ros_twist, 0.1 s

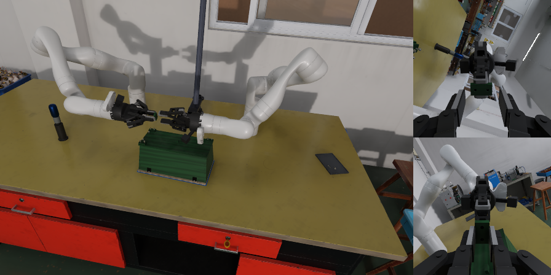R 485 -85 287, 0 100 0, 91 0 -41, 17. L 486 -20 288, 1 -100 1, 40 1 92, 44. Camera 1310 262 809, -81 -11 -58, -17 98 5

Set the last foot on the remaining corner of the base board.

right_twist: {linear: {x: 0.000, y: 0.000, z: 0.000}, angular: {x: 0.00, y: 0.00, z: 0.00}}
right_gripper: {position: 0.000}
left_twist: {linear: {x: -0.009, y: -0.034, z: 0.000}, angular: {x: 0.00, y: 0.00, z: 0.00}}
left_gripper: {position: 0.044}
